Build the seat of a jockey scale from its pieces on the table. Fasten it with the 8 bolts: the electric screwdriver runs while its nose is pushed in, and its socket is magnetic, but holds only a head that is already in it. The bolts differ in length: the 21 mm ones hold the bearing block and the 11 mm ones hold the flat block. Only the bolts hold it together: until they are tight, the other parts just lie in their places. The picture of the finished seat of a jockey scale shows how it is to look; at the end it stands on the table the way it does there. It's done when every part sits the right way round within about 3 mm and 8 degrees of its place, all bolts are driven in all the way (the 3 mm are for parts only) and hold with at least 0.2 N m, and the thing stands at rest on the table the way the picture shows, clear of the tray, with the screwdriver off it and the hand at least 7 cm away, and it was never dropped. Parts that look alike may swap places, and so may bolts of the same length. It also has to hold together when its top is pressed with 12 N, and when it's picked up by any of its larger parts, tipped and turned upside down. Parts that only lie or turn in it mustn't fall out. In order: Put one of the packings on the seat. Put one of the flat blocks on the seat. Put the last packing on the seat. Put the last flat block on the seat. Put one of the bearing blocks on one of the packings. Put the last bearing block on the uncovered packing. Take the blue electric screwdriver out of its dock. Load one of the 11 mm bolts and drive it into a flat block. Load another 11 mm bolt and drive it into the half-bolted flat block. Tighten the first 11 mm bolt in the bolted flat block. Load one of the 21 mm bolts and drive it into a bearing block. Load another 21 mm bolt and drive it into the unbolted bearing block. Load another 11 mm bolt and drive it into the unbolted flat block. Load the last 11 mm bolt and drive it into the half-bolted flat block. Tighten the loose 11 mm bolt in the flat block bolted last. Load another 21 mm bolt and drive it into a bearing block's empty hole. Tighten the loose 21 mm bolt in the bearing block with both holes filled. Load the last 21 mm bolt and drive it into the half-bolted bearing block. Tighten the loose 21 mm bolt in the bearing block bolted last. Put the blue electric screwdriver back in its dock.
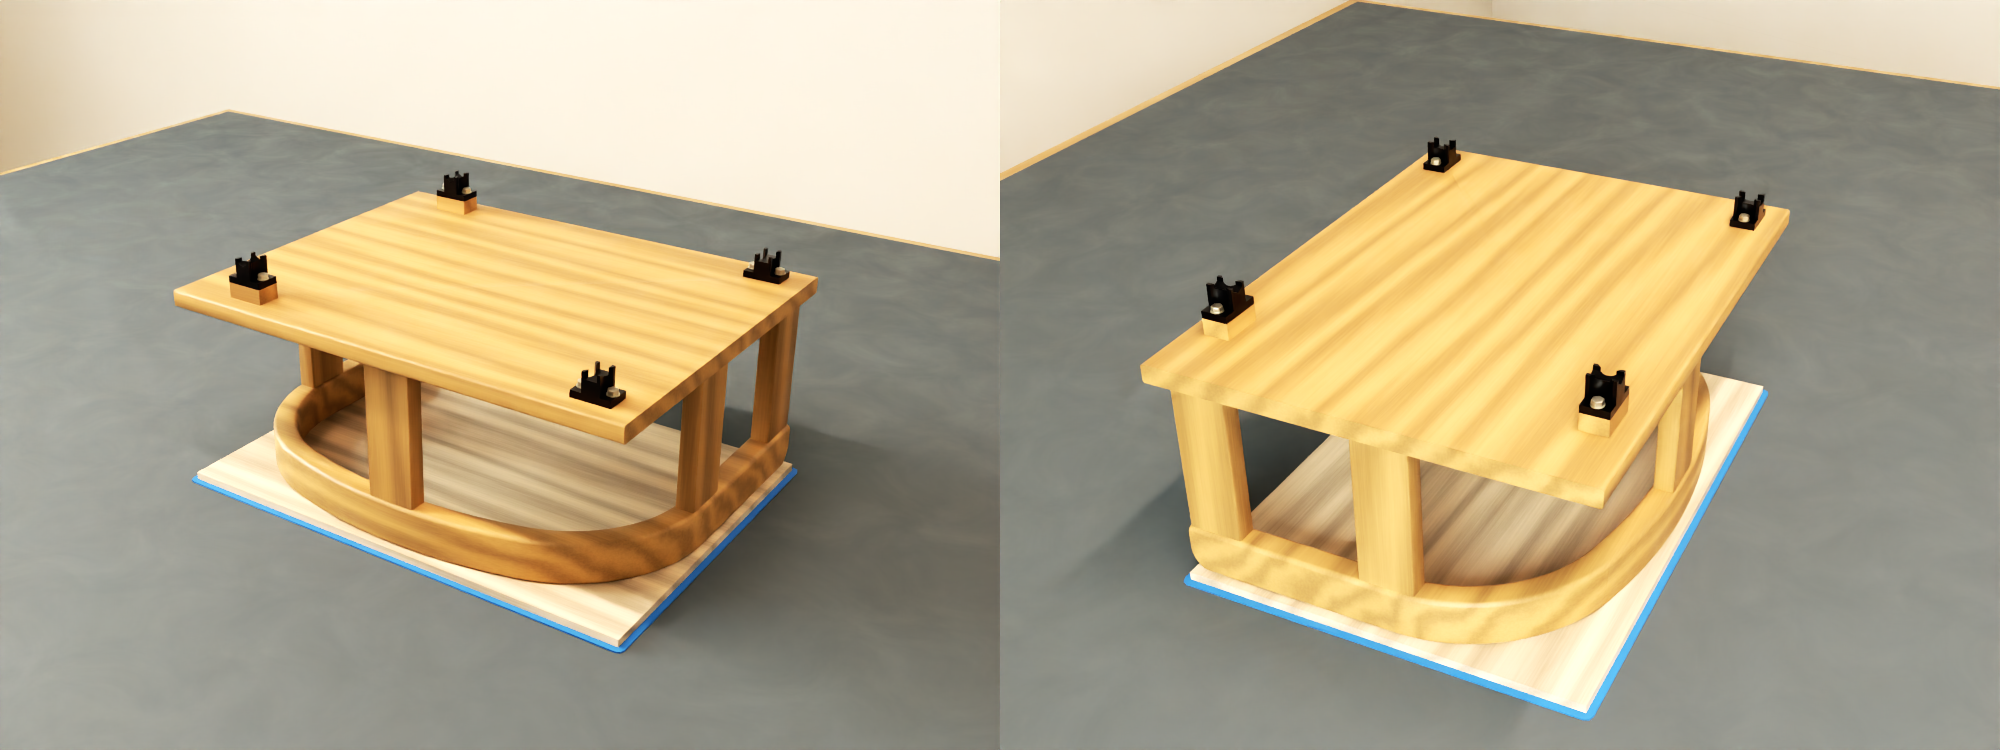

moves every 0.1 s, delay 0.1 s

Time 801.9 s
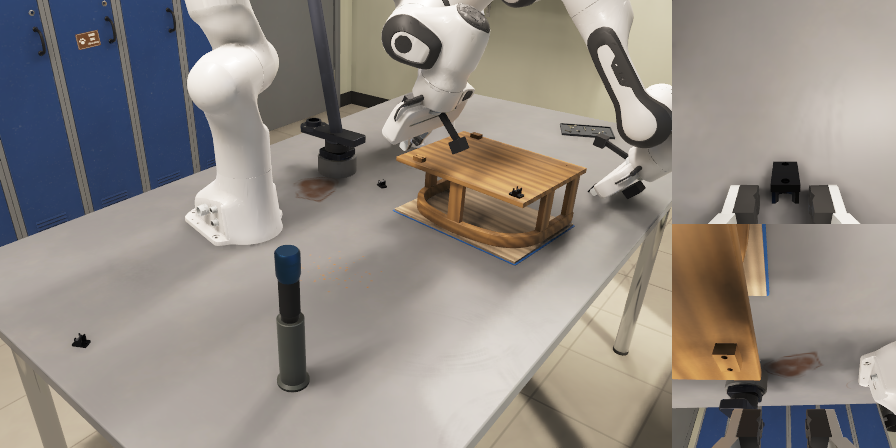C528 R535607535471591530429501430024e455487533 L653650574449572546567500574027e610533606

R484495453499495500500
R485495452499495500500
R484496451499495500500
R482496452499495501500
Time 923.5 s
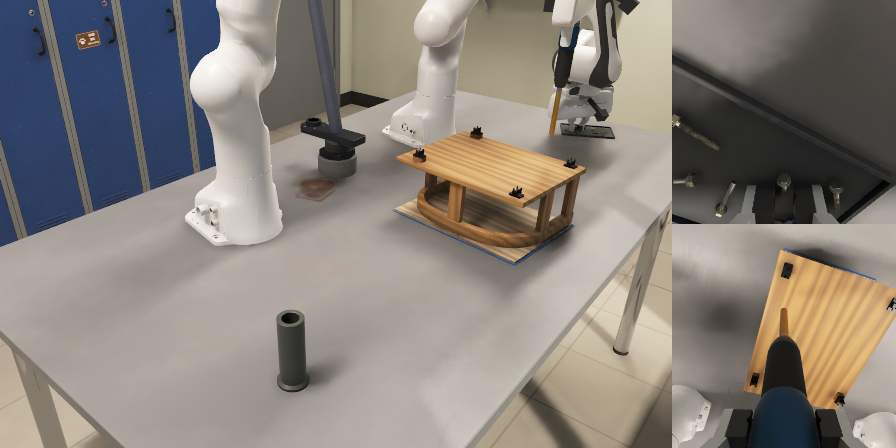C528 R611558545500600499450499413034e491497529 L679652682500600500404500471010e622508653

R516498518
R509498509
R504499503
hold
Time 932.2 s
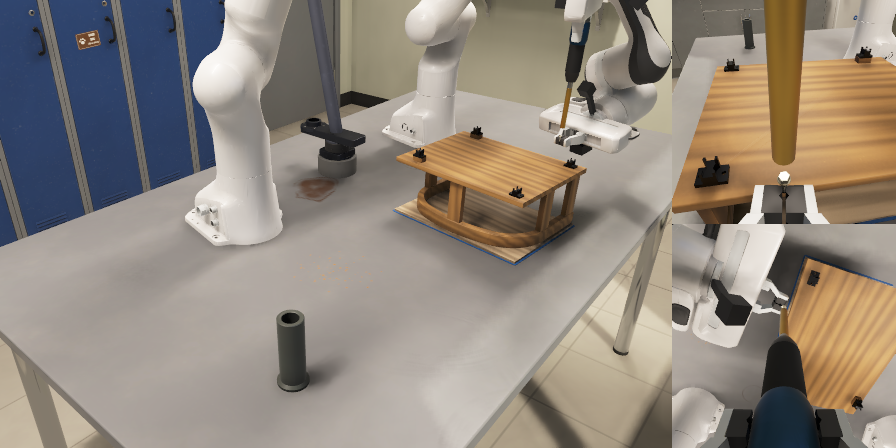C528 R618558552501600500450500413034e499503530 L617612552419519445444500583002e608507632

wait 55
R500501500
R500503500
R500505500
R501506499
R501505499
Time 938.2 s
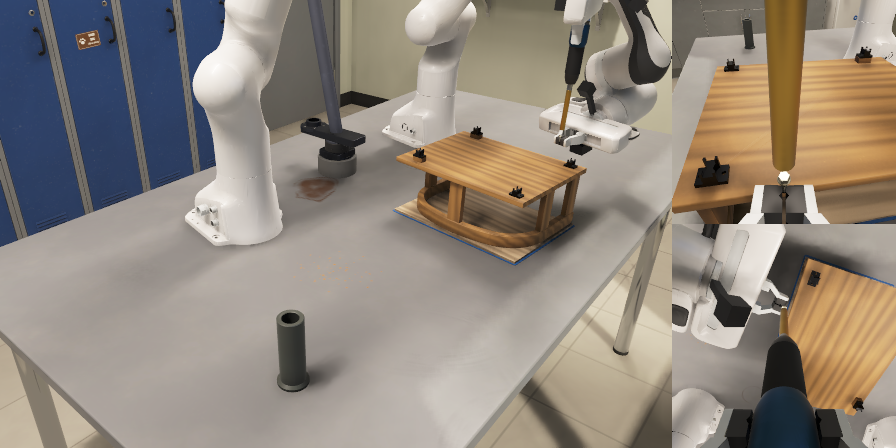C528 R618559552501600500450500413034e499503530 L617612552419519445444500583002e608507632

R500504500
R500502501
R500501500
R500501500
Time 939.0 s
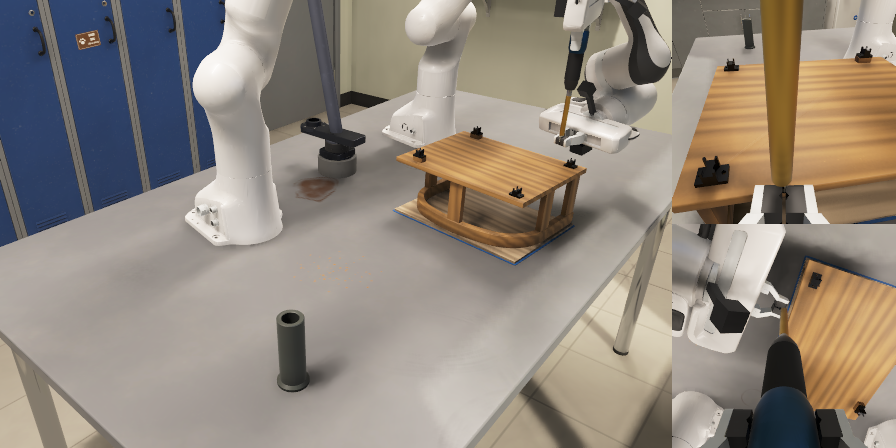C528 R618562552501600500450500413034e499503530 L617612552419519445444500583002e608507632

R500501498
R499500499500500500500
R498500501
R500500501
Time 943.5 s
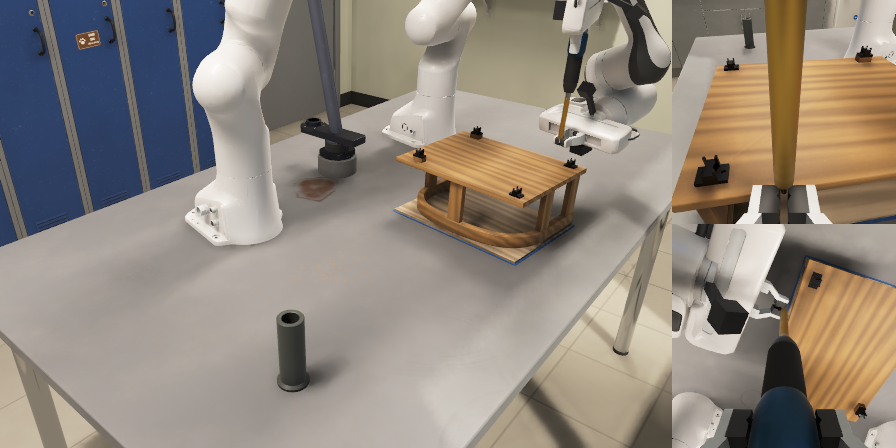C528 R618563552501600500450500413034e499503530 L617612552419519445444500583011e609507632

hold
hold
L501500501
R500497500 L502501502
R498496497 L506501505
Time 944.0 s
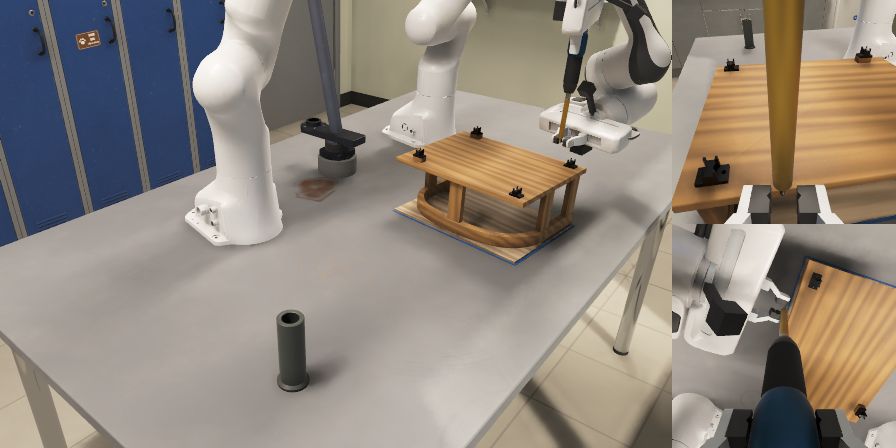C528 R618563552501600499450500413034e499503530 L617612552419519445444500583014e608507632

R494495493 L511499508
R489496485 L517498515501500499500
R483497477 L521499522502500497500
R478499469 L524502530504500495500
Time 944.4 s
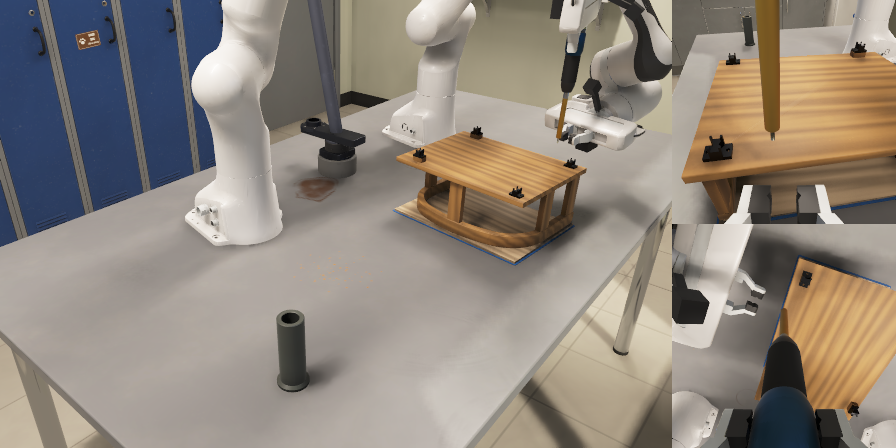C528 R614562547501600500450500413034e496501530 L623612557419520445444500583014e610507634

R474499464 L525506537506500492500
R472500462 L524509542507500490500
R471501461 L523511544508500489500
R471502461 L523512545508501488500
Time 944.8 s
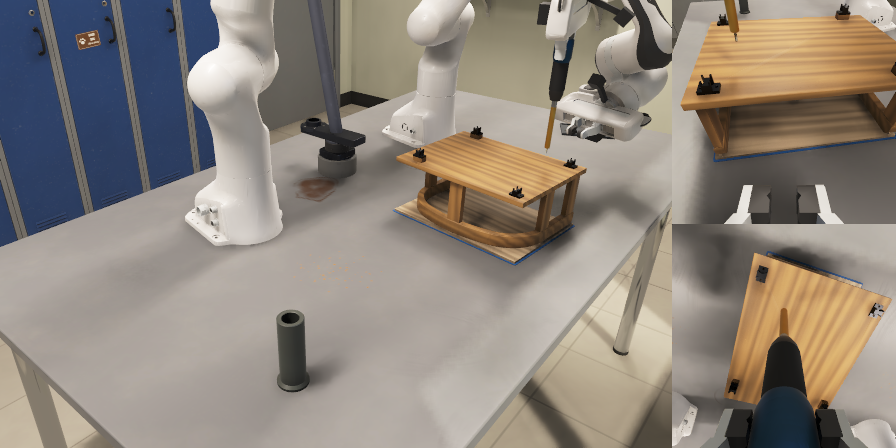C528 R603563533501600500451500413034e485494528 L633614572422534447443500583014e609504639

R472502461 L523513545509501488500
R472502462 L524513545509500488496
R472501461 L524513545509500488500
R473501465 L524513545508500488500
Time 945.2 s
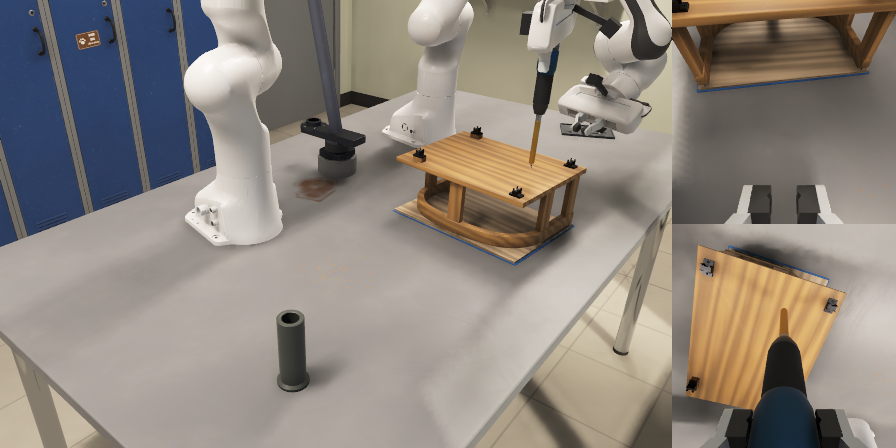C528 R591564516501600500451500413034e474490528 L643620591430553452443499582010e608501644

R477501469 L524513545509501488500
R483501477 L524513545509501488500
R489500484 L524512544509500487500
R494499492 L524513545509500487500
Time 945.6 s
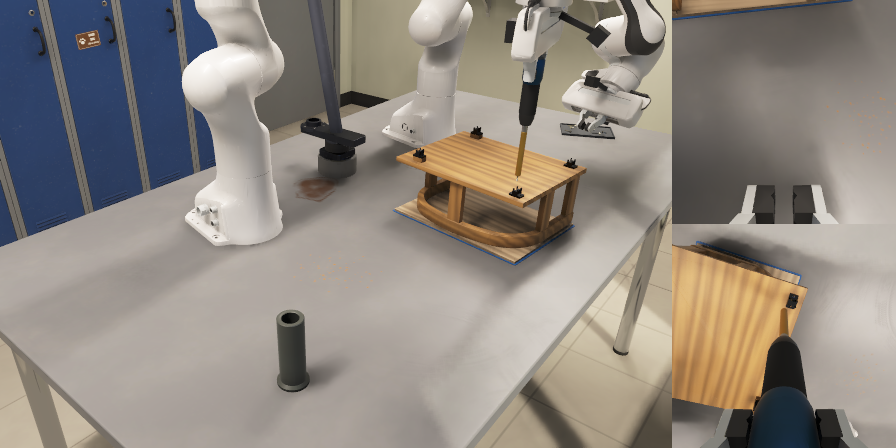C528 R582565505501600500450500413034e467489528 L654625610440569460444500583010e607499648

L525513545509500488500
L525513545509500488500
R500500500 L524513546509500488500
L524512546509500487500
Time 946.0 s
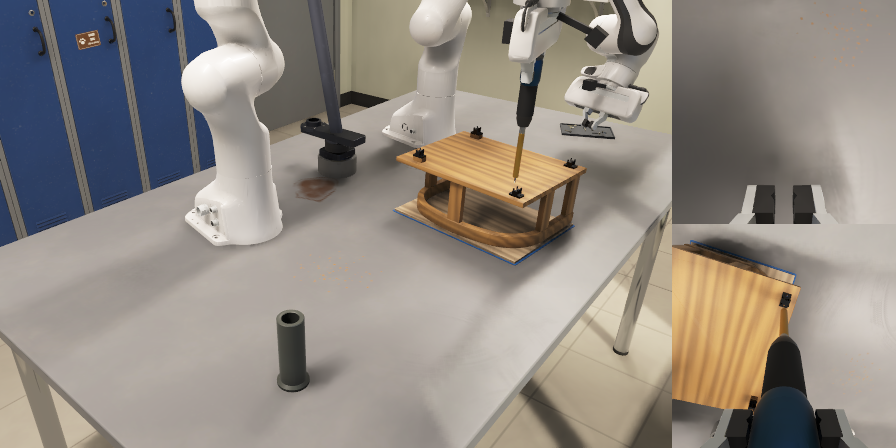C528 R581565503501600499450500413034e466488528 L664630629453582468443500582010e607499651

L525512546509500487500
L525512546509500488500
L524513546509500488500
L524512546509500488500
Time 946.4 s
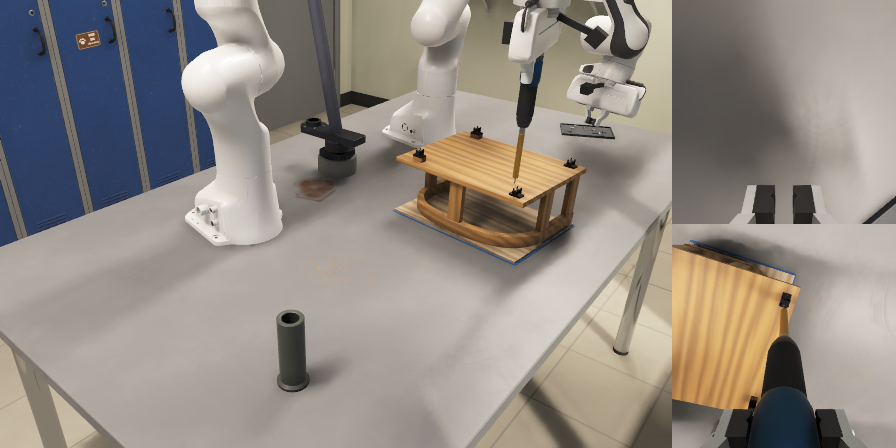C528 R581565503501600499450500413034e466488528 L675635649468592479443499582010e610500653

L524512546509500487500
L525512546509500487500
L525513546509500488500e516511498
L524512543508500488500
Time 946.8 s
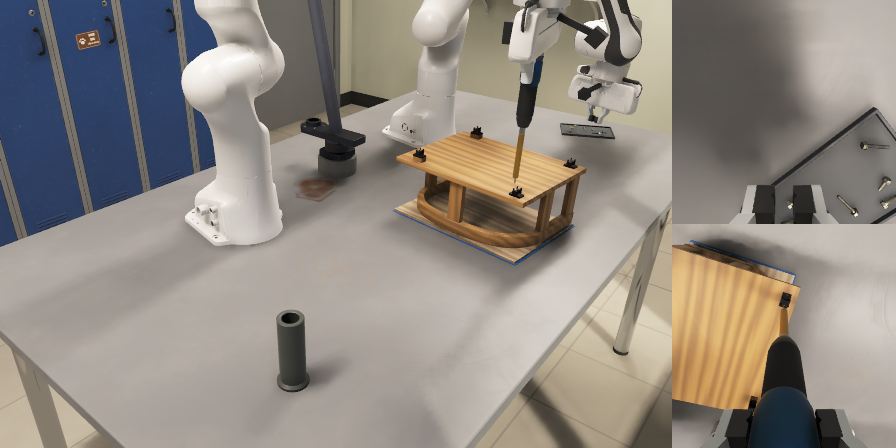C528 R581565503501600499450500413034e466488528 L685640668485598490443500582010e614503655

L521511538507500489500
L517508530506500491500
L511506519505500494500
L506503511
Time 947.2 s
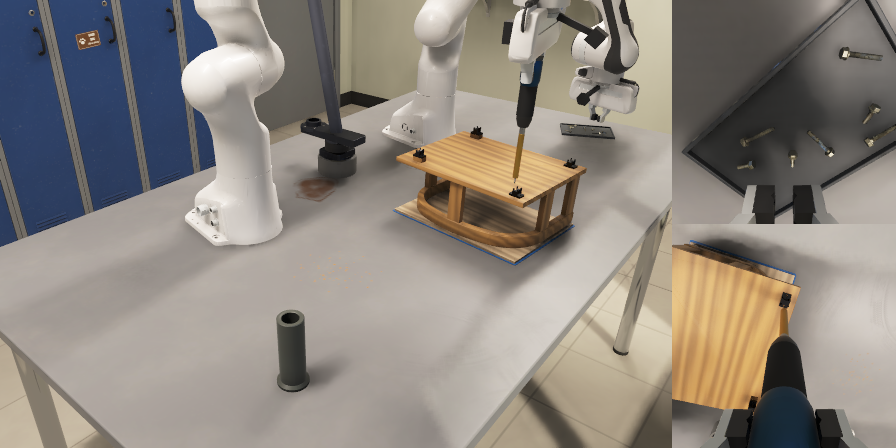C528 R581565503501600499450500413034e466488528 L693644682498600498443500582010e621507655

hold
hold
hold
hold
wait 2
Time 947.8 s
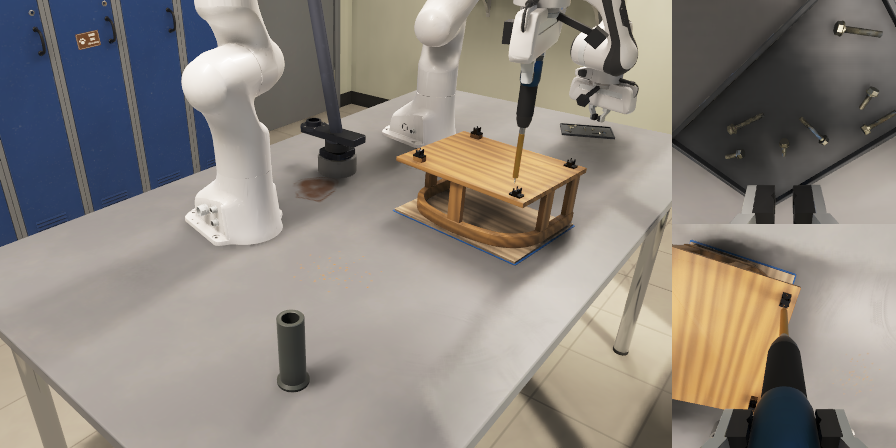C528 R581565503501600499450500413034e466488528 L694644684500600500443500582010e622508655

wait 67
R500500500
R500502500
R500505500
R500507501
R500506501
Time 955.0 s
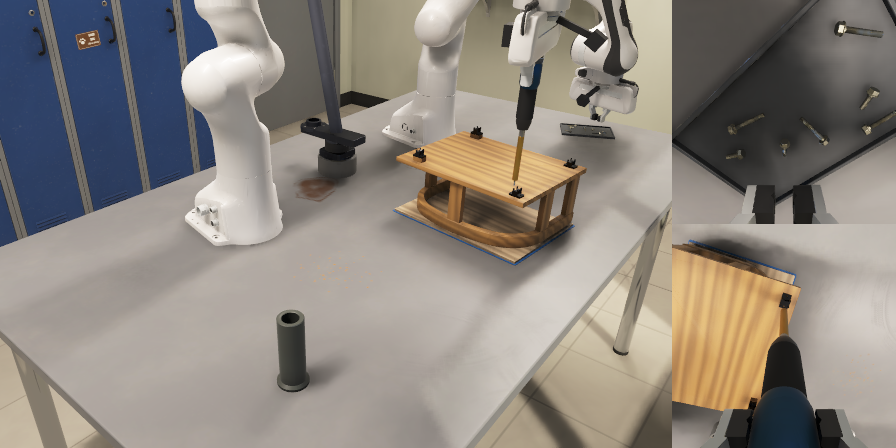C528 R581566503501600499450500413034e466489528 L694644684500600500443500582010e622508655

R500504501
R500502500
R499501500
R499500500
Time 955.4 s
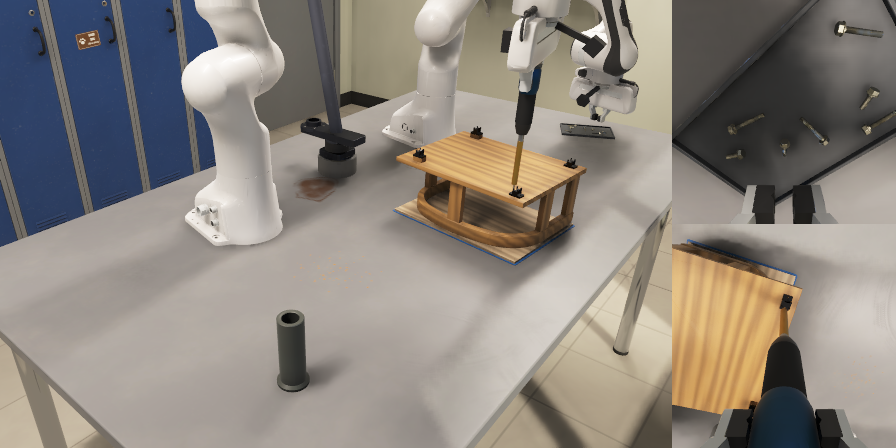C528 R581568503501600499450500413034e467489528 L694644684500600500443500582010e622508655

R500500500
hold
hold
hold
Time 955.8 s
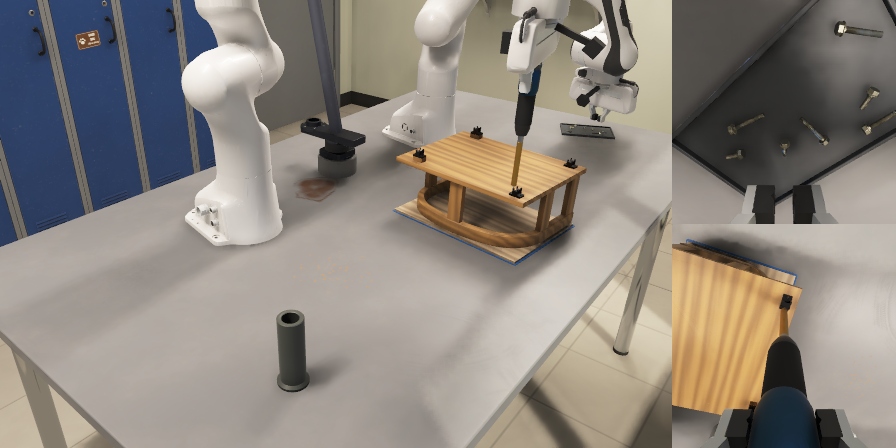C528 R581569503501600499450500413034e467489528 L694644684500600500443500582010e622508655

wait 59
L501502500
L501504501
L500508501
L499511501
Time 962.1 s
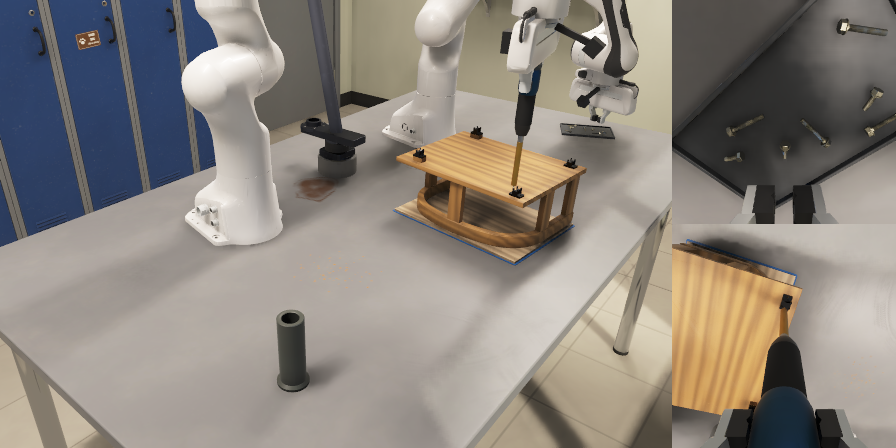C528 R581569503501600499450500413034e467489528 L694645684500600500443500582010e623509655

R500500500 L499512500
R500501500 L500510499
R500502500 L500507499
R500502500 L499506500
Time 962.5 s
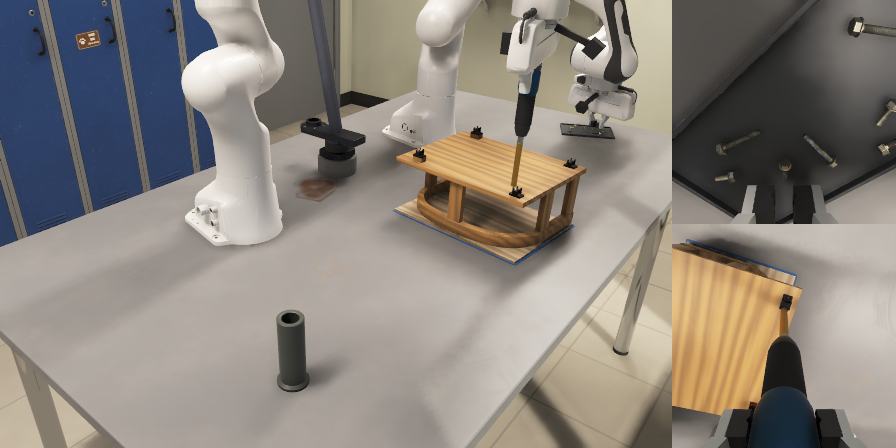C528 R581569503501600499450500413034e467489528 L694650684500600500443500582010e625512655

R500501500 L500504500
R500501500 L500503500
R500501500 L500502500
hold
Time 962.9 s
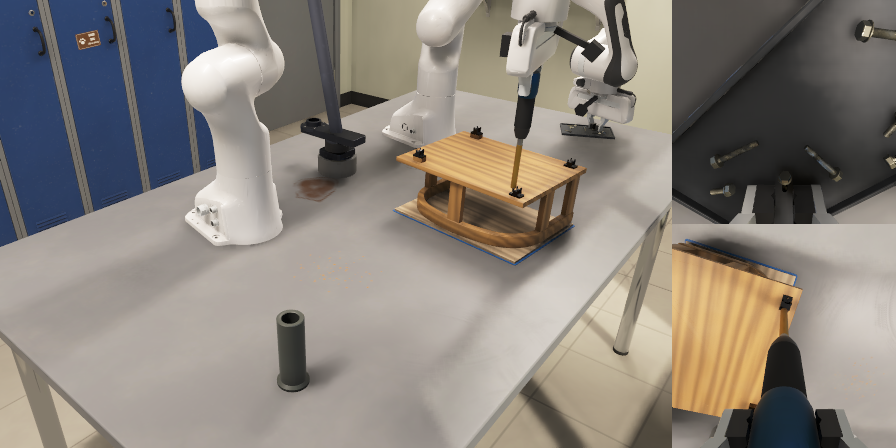C528 R581570503501600499450500413034e467489528 L694651684500600500443500582010e627513655

L501501500
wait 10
L500500500
hold
R500500500
R500501500 L500499500
R500502500
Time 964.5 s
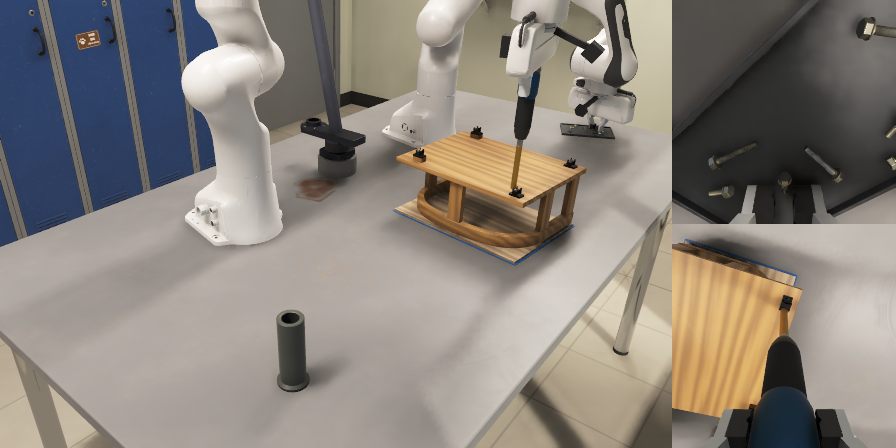C528 R581571503501600499450500413034e467489528 L694652684500600500443500582010e627513656

hold
R500501500
hold
hold
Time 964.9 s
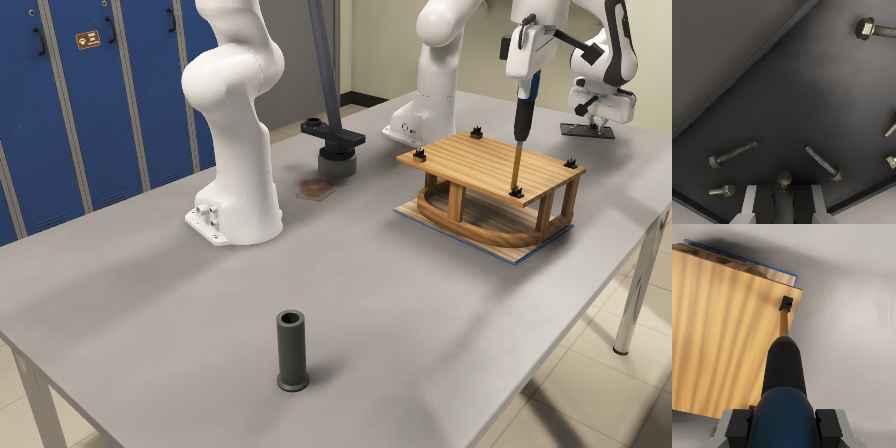C528 R581571503501600499450500413034e467489528 L694651684500600500443500582010e627513655

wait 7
R500501500
R500502500
R500503500
R500504500
R500504500
hold
L500500500500500500490
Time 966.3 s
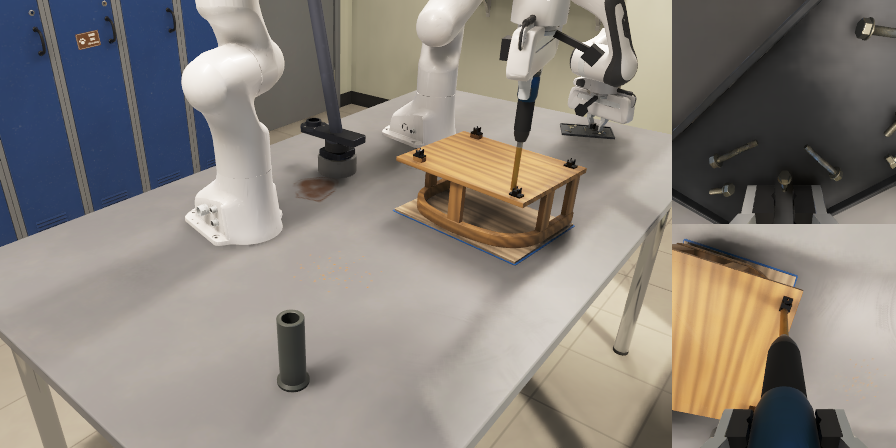C528 R581572503501600499450500413034e467489528 L694651684500600500443500582010e627513655

hold
hold
R500504500
hold
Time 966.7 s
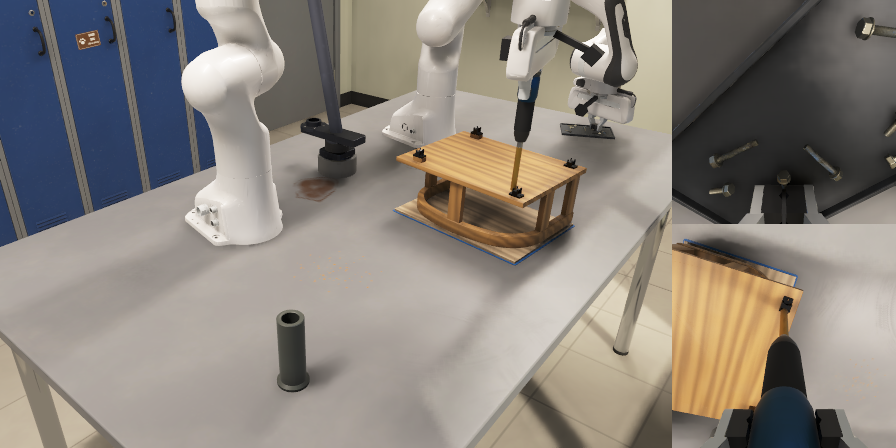C528 R581572503501600499450500413034e467489528 L694651684500600500443500582002e627513655

hold
hold
hold
hold
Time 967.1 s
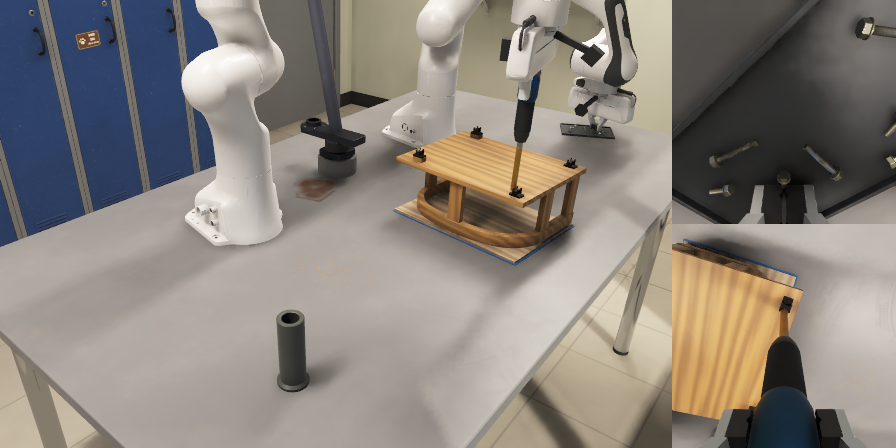C528 R581572503500600499450500413034e467489528 L694651684500600500443500582002e627513656

hold
hold
hold
hold
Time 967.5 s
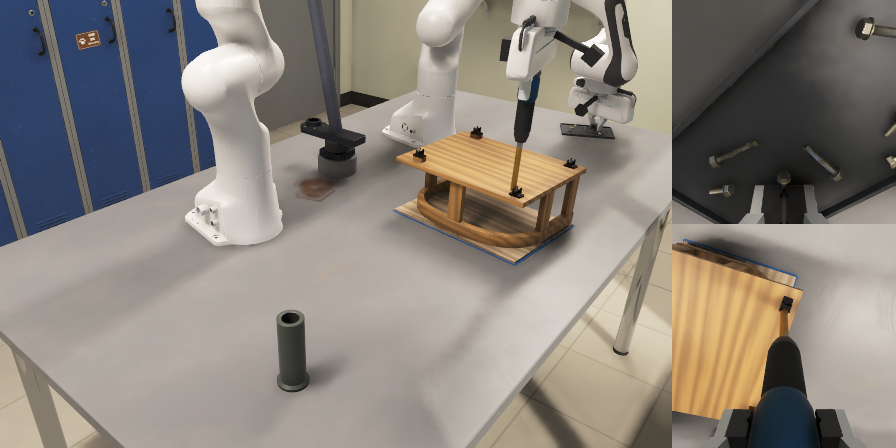C528 R581572503501600499450500413034e468489528 L694651684500600500443500582002e627513656

R500504501
hold
hold
hold
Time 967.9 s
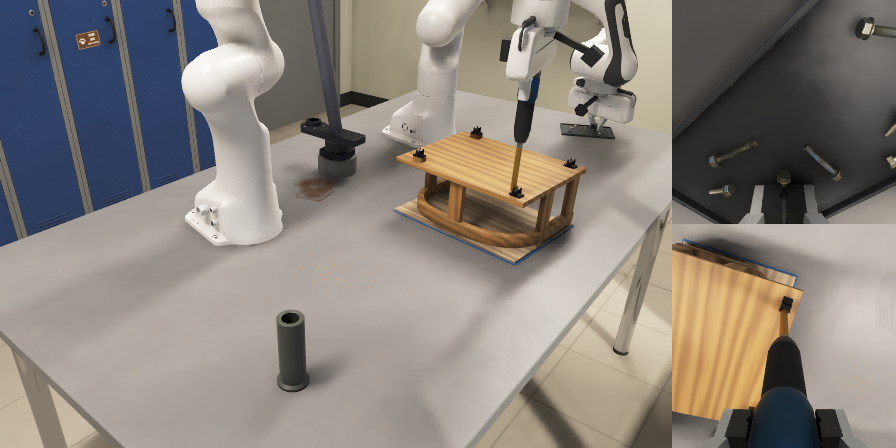C528 R581572504500600499450499413034e468489528 L694651684500600500443500582002e627513655

hold
hold
hold
hold
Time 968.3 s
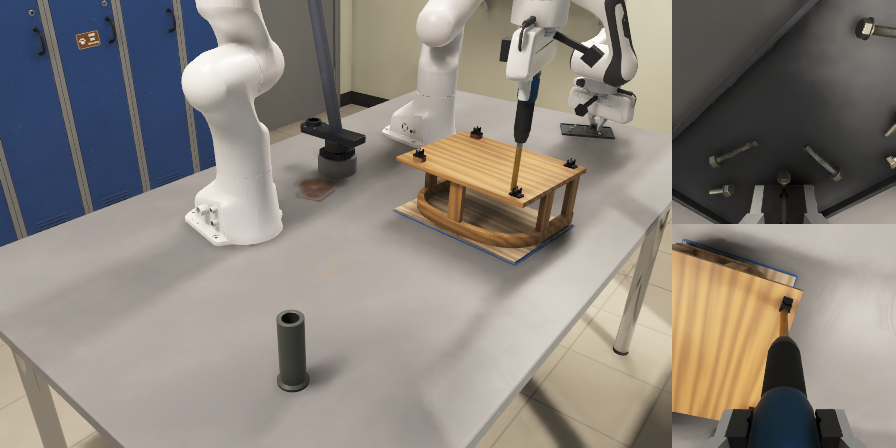C528 R581572504500600499450499413034e468489528 L694651684500600500443500582002e627513656

hold
hold
hold
hold
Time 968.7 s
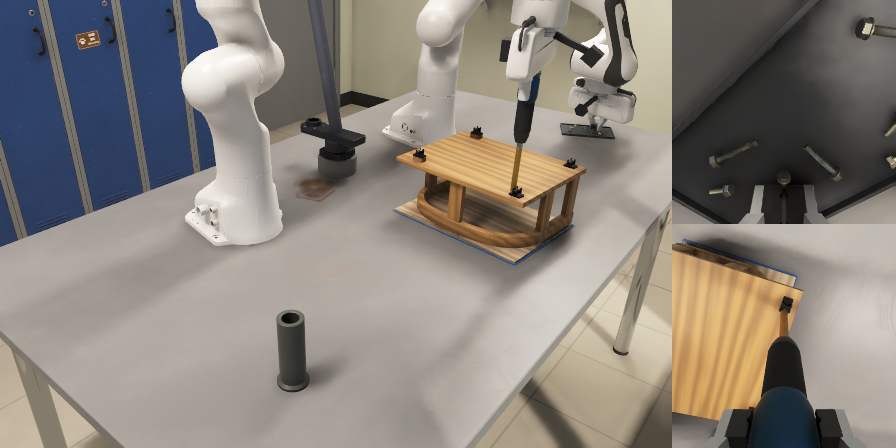C528 R581572504500600499450499413034e468489528 L694651684500600500443500582002e627513656

hold
hold
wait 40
L500498500
R499502500 L499495500
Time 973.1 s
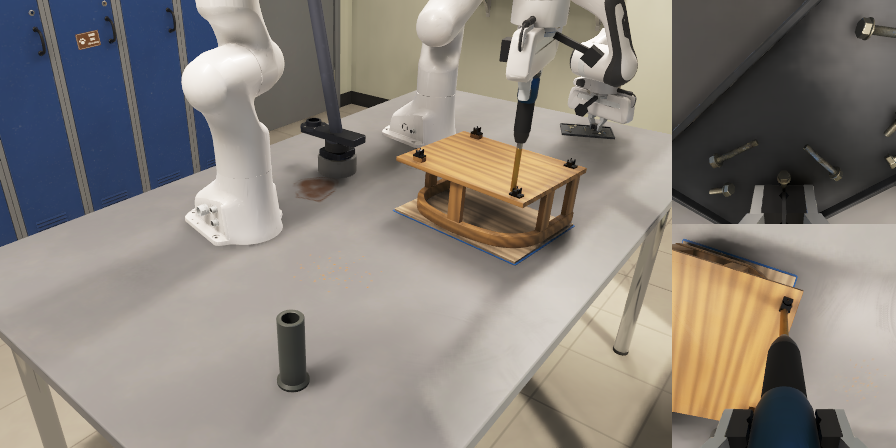C528 R581572504500600499450499413034e468489528 L694651684500600500443500582002e627513656

R499500500 L498489496
R499498500 L495484491499500502500
R499495501 L490481482497500505500
R499490502 L484481473495500507500
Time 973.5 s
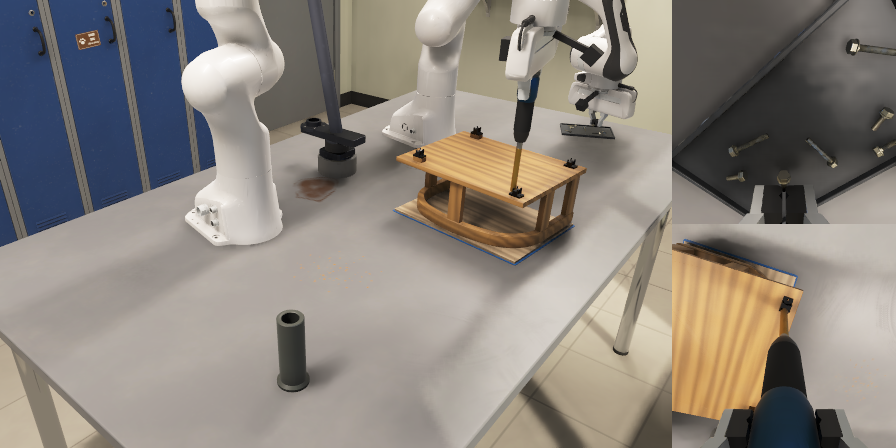C528 R581572504501600499450500413034e467489528 L693646682498600499443500582002e624510655

R502485505 L479484464494500509500
R506483508 L476487459493500511500
R512483516 L475489455492500512500
R517484524 L474489454492501511500
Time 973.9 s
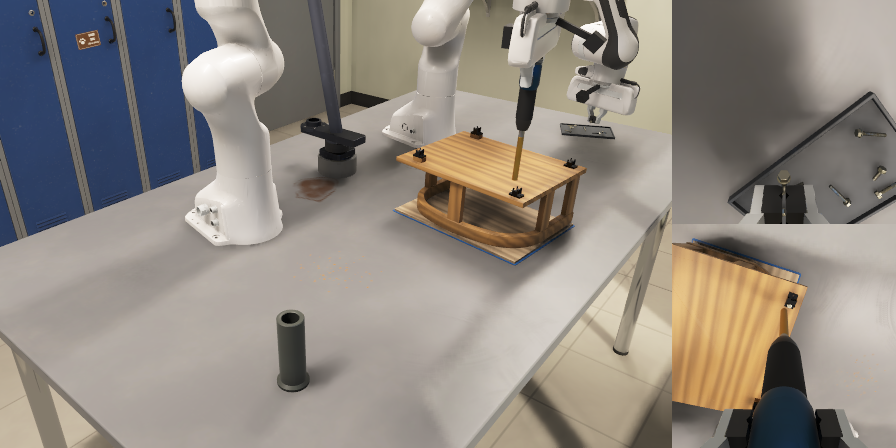C528 R582566506501600499450500413034e466489528 L683640667485598490443499582002e615503654

R522487531 L474489454492501512500
R525490534 L474489454491500512500
R527493537 L475490454491500512500
R528494538 L475490455491500512500
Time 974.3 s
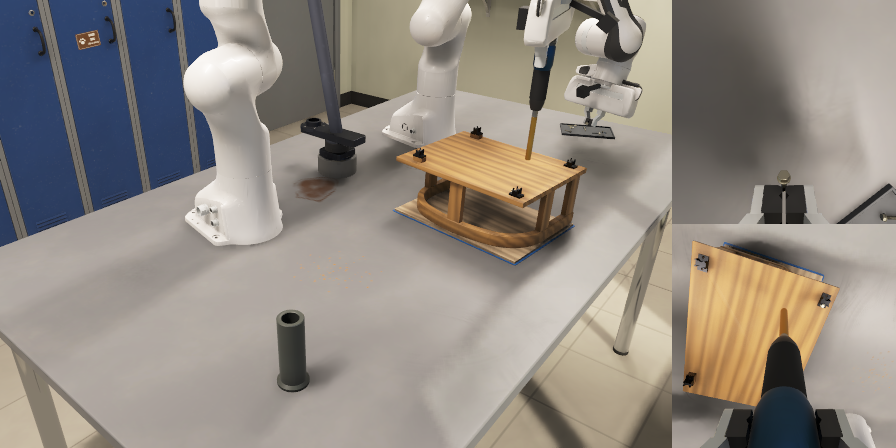C528 R592561519500600499450499413034e472490528 L672635647470593480443500582002e609500653

R528495538 L475490455492500512500
R529494538500500499500 L475489455492500511500
R529495539 L475489454491500512500
R529497539 L475489455491500512500
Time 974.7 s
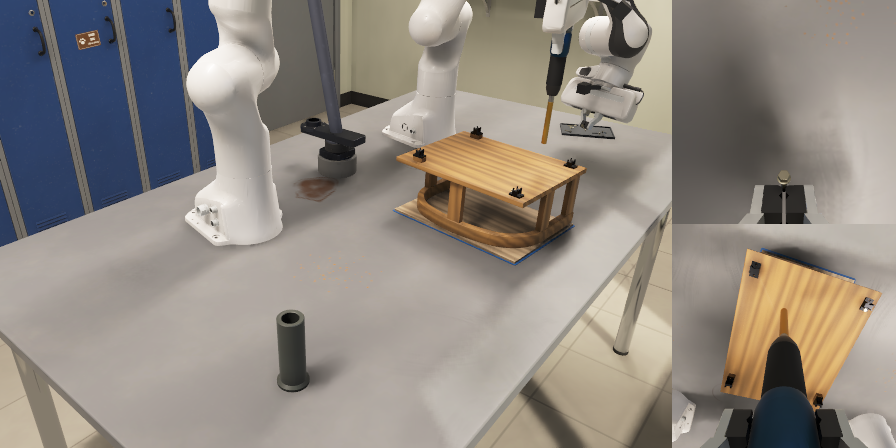C528 R604559535501600499450499413034e483494528 L662631629456584470443499582002e606498652

R527498535 L475489455492500512500
R523497531 L474489455492500511500
R518497524 L474489454491500512500
R512498516 L475489454491500512500
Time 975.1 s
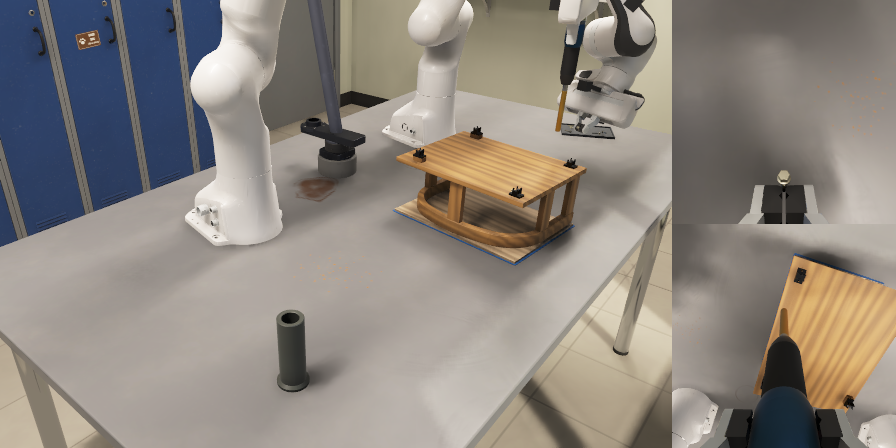C528 R615558549501600499450500413034e495500529 L651626610443572461443499582002e604498649

R507499508 L475490454491500512500
L474489454491500511500
L474489454491500511500
L474489454492500512500
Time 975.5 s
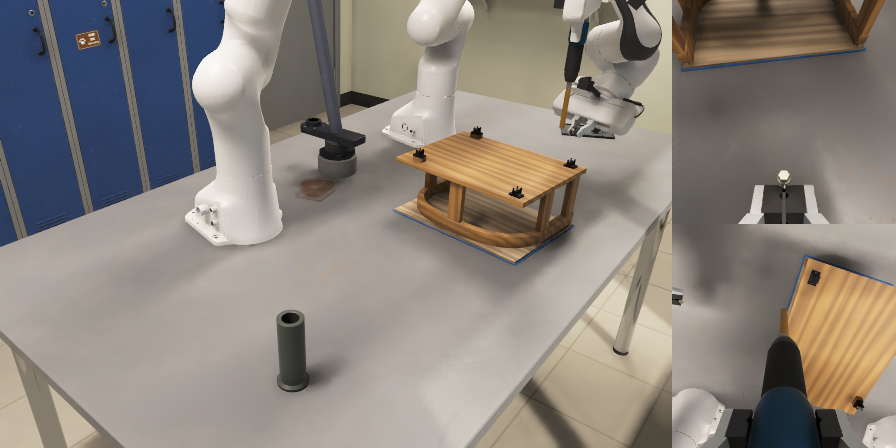C528 R617558552501600499450500413034e499502530 L640622591432557454444500583002e605499645

L474489454492500512500
L475488454491499512500
L475488454491499511500
L475489454492499511500
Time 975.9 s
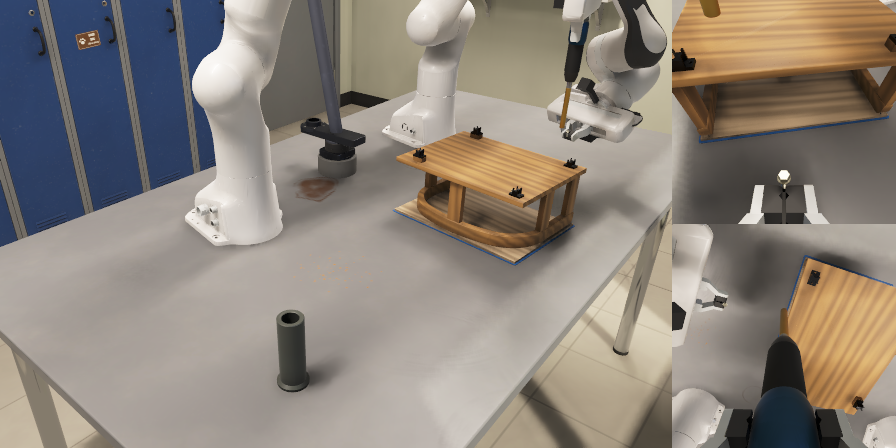C528 R617558552501600499450500413034e499502530 L629617572424539449444500583002e606502640

L476490456492500511500
L480491462493500510500
L485494471494499507500
L490496481496499505500
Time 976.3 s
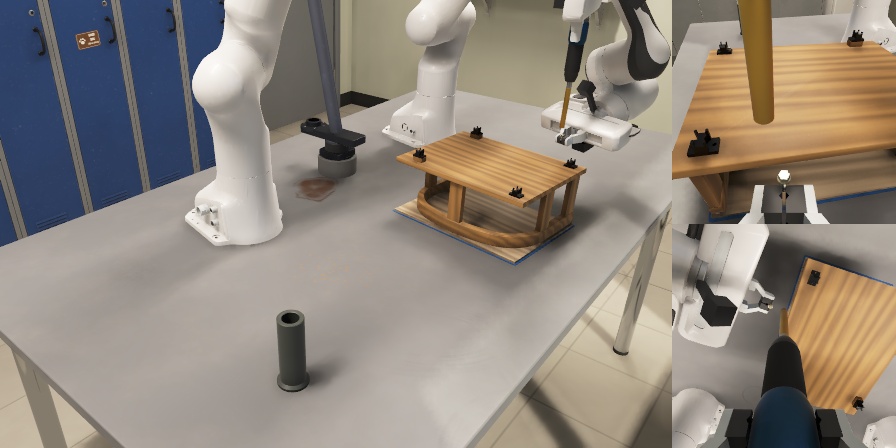C528 R617558552501600499450500413034e499502530 L619613555419523446445500583002e608505634

L495498490498499503500
hold
hold
hold
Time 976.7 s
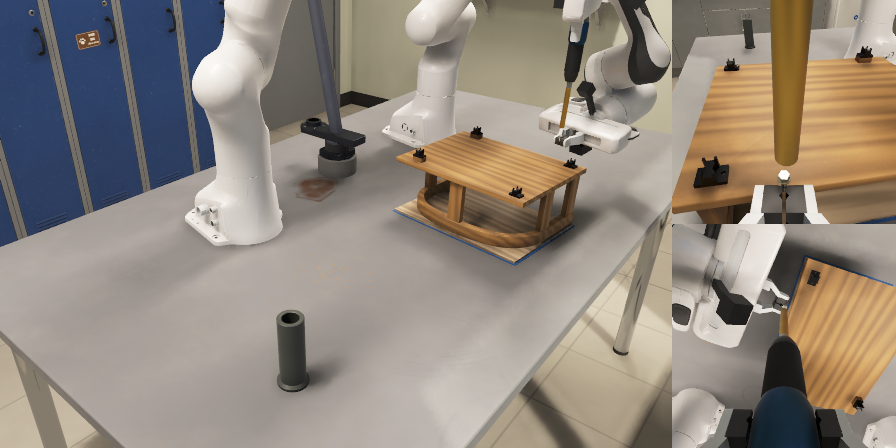C528 R617558552501600499450500413034e499502530 L617612552419519445444500583002e609507633

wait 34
R500501500
R501503500
R501505499
R501506499
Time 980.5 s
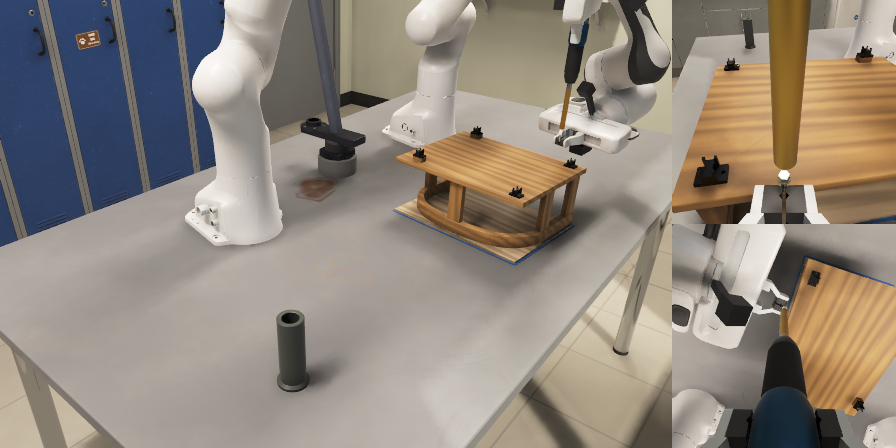C528 R617559552501600499450500413034e499502530 L617612552419519445444500583002e609507633

R500505499
R500504499
R500502499
R500501500
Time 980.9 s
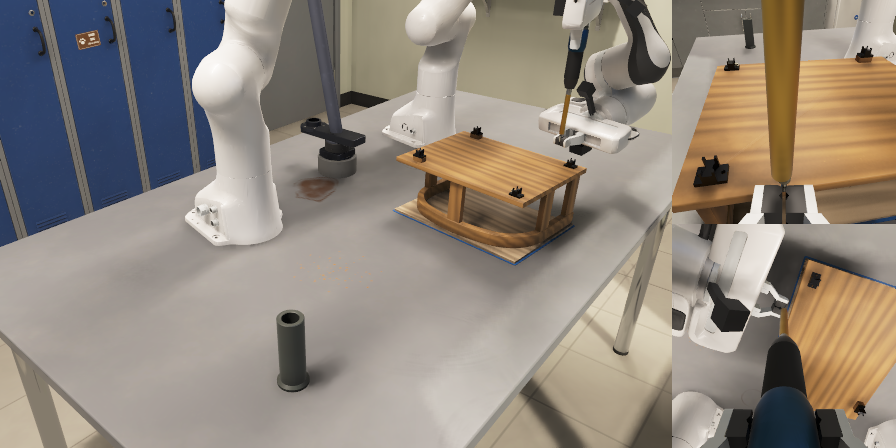C528 R618561552501600499450500413034e499502530 L617612552419519445444500583002e609507633

R499501500
R499501501
R499501501
R499501502
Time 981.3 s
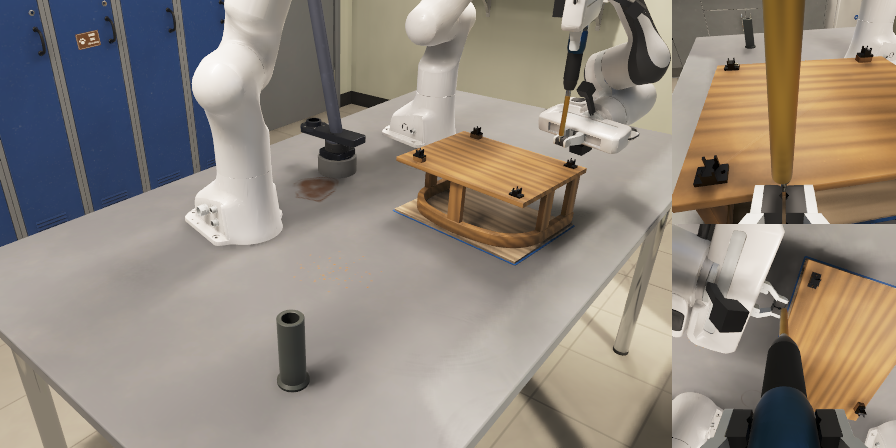C528 R617562552501600499450500413034e499502530 L617612552419519445444500583002e609507633

R499501500
R500501498
R500500498
R499500500
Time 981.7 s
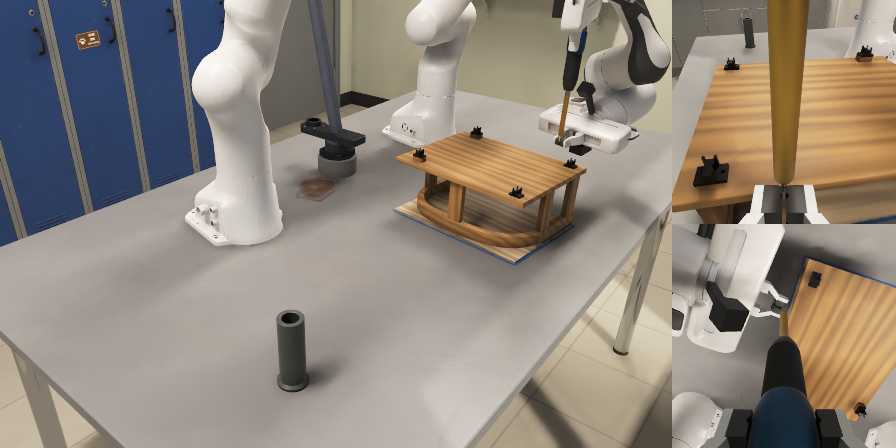C528 R617562552501600500450500413034e498502530 L617612552419519445444500583002e609507633

R500501501 L500499500
R502501500
R502501500
R500501502
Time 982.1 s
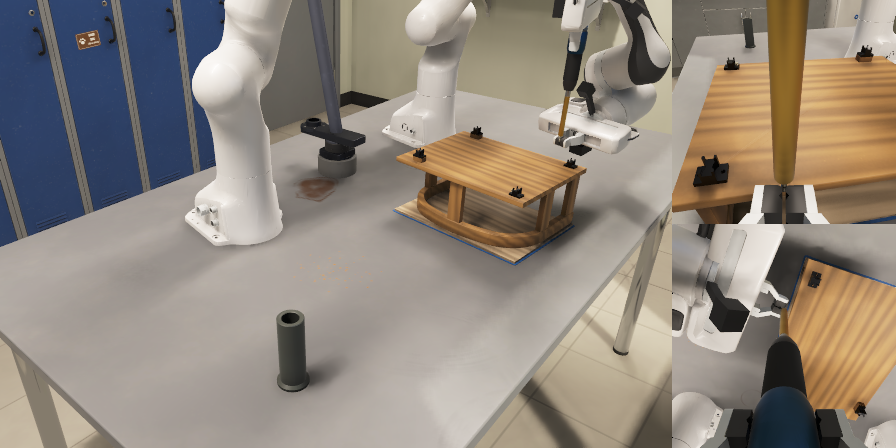C528 R617562552501600499450500413034e499502530 L617612552419519445444500583002e609507633

hold
hold
hold
hold
hold
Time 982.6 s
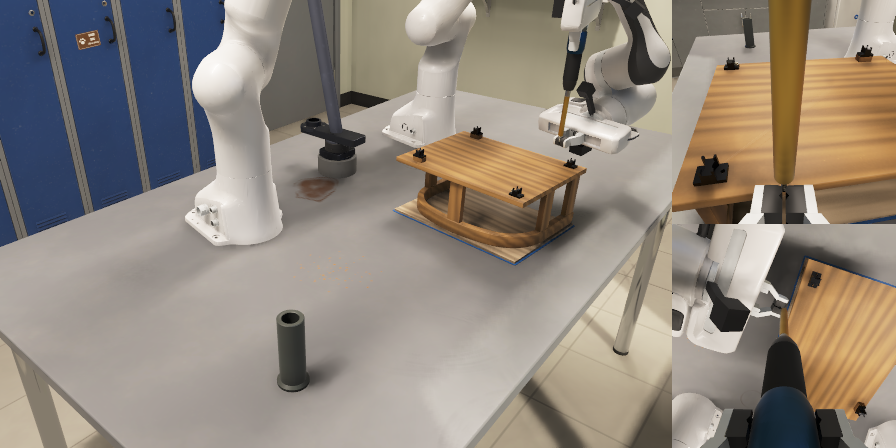C528 R617562552501600499450499413034e499502530 L617612552419519445444500583002e609507633

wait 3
R500501499
R500502499
R500504499
R500507500
R501508500
